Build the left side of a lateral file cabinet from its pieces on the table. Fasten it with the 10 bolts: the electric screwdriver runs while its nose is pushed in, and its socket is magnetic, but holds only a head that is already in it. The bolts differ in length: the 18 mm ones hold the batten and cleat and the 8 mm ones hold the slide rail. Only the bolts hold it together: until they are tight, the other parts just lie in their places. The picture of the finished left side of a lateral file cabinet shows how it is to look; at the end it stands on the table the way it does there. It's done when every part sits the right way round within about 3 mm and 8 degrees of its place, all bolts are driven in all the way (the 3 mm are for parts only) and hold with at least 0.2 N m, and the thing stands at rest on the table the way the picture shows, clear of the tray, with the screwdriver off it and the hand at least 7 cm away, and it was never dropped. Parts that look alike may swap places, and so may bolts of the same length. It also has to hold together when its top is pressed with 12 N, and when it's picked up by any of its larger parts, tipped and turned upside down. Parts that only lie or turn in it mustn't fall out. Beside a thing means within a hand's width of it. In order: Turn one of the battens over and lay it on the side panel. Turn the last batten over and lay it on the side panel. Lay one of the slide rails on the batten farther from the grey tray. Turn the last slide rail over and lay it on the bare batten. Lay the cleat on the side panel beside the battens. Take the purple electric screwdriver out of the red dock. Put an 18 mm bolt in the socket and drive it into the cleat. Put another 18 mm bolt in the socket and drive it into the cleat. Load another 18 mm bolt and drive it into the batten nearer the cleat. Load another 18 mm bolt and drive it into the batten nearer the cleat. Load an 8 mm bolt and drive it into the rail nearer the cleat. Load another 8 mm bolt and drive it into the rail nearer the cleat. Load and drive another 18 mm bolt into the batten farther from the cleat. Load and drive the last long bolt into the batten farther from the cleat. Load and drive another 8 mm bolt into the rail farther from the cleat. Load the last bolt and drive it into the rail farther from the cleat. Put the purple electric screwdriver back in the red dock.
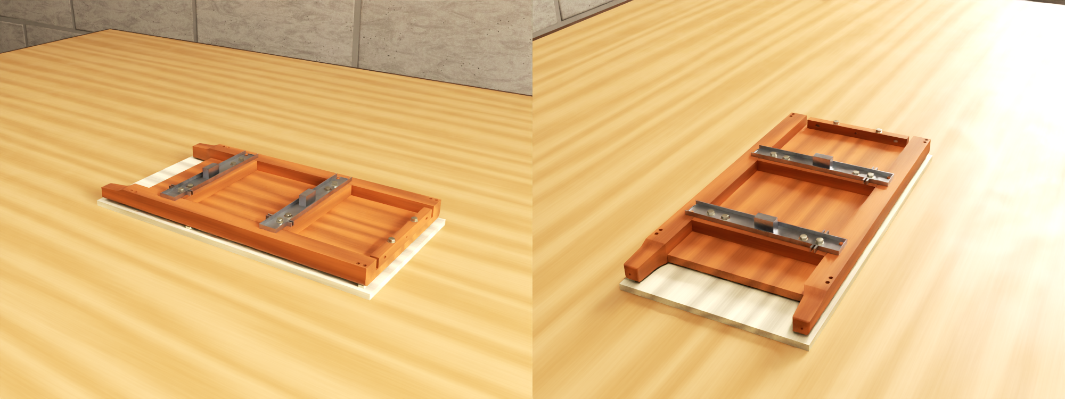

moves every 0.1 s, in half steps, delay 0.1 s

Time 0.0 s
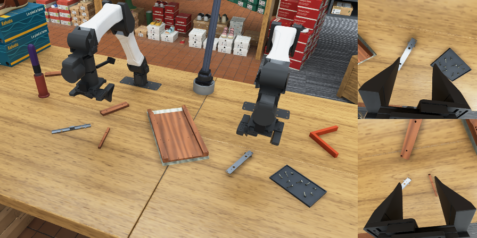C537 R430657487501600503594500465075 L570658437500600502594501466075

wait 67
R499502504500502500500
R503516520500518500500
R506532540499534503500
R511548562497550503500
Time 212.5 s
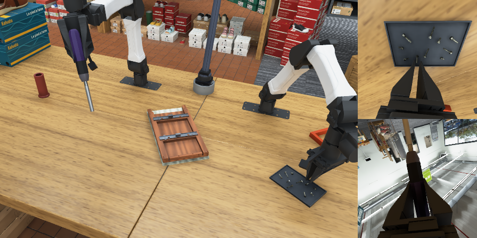C537 R437590438527498404595485527028 L609679409500600501449500586011

R621448501473460508500
R622448507473460508500
R622450514472460506500
R622452520472460506500
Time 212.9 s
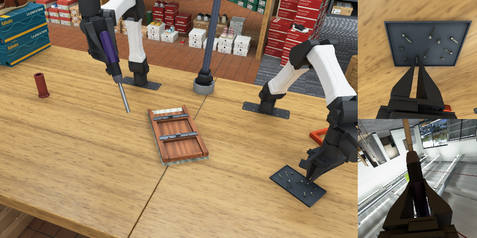C537 R461590437552493415585489552028 L609679409500600501449500586011

R620454527472460506500
R617458535472460506500
R615462542473460503500
R613466549473460503500
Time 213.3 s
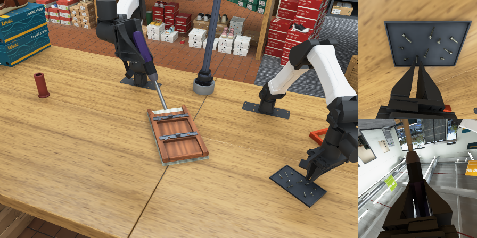C537 R485589440573489433567495574028 L609679409500600501449500586011

R611466554473460503500
R606468558475462501500
R600470560475462501500
R588474556477466500500
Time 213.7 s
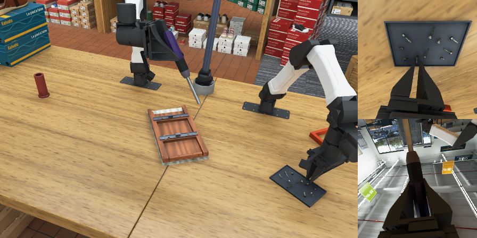C537 R507590449589487456544501590028 L609679409500600501449500586011

R569476550481474500500
R550480538485482499500
R532488525489488500500
R520494514493492498500
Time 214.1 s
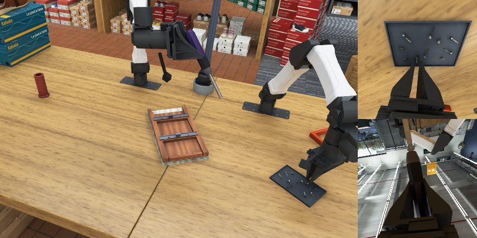C537 R522592458596487476525504597028 L609679409500600501449500586011

R511498507496496499500
R507502502498498501500
R507500502498498501500
R505494502496498499500
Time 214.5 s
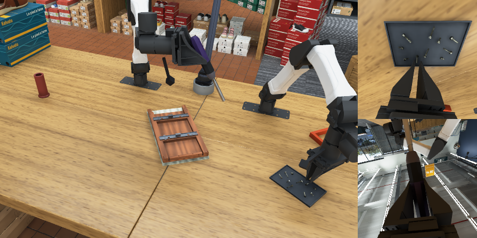C537 R525598459597490480520498598028 L609679409500600501449500586011

R503484501
hold
hold
hold
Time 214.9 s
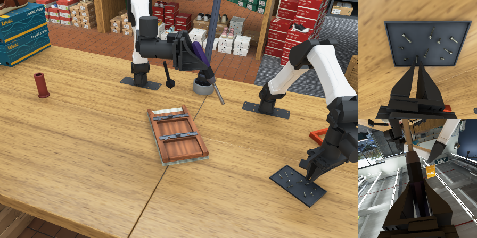C537 R525601459598492480519494598028 L609679409500600501449500586011

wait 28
L501506497
L501510497
L501512497
L501512497
L500516500
